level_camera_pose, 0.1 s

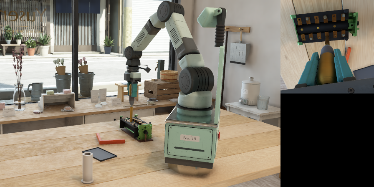R -32 387 1918, 0 100 0, 52 0 -85, 30. Camera 623, 1 20 98, 100 -3 0
R492597729500600500552500415030

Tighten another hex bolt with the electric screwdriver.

R492597729500600500552500415020
